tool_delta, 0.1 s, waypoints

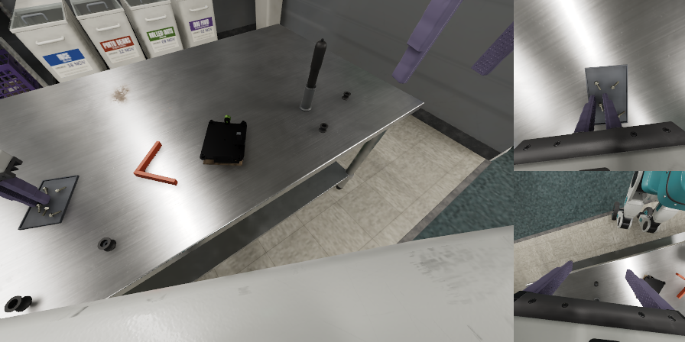R 284 150 289, 0 100 0, -99 0 -16, 128. L -587 465 221, 0 100 0, 96 0 26, 18. Camera 484, 0 83 56, 100 0 0

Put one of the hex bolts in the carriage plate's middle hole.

R500500500 L500500506500500499500
